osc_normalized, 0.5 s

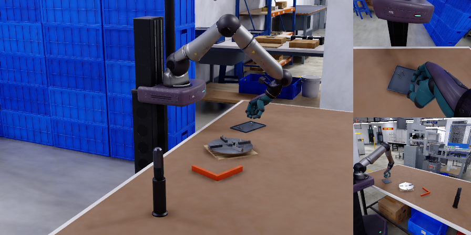R 434 23 44, -9 -42 -90, -87 48 -14, 0, tips 17 37 107, 18 58 108, 7 43 74, -10 40 66, -21 39 60. Base. Camera 1054 -1987 682, -43 86 -29, 89 45 -1

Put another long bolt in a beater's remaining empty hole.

[-0.024, 0.178, -0.084, 0.368, 0.028, 0.364, 0.99, 0.000, 0.000, 0.000, 0.000, 0.000, 0.000, 0.000, 0.000, 0.000, 0.000, 0.000, 0.000, 0.000, 0.000, 0.000, 0.000, 0.000, 0.000]
